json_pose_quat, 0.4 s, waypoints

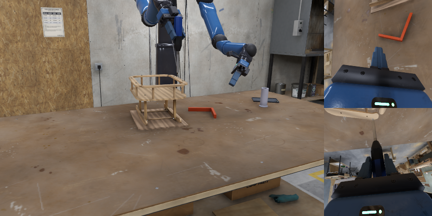R 852 -212 393, 58 21 -79, -32 95 1, 36. L 718 122 157, 39 -60 -70, -85 7 -53, 0. Base. Camera 1982 -561 406, -94 23 -26, 24 97 0
{"right": {"position": [0.852, -0.212, 0.393], "rotation": [0.322, -0.153, 0.933, 0.059], "gripper": 0.036}, "left": {"position": [0.718, 0.122, 0.157], "rotation": [0.032, 0.563, -0.730, 0.387], "gripper": 0.000}, "base": [0.000, 0.000, 0.000]}

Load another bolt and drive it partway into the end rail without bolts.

{"right": {"position": [0.863, -0.231, 0.368], "rotation": [0.331, -0.117, 0.935, 0.043], "gripper": 0.000}, "left": {"position": [0.710, 0.223, 0.154], "rotation": [-0.082, 0.432, -0.838, 0.321]}}
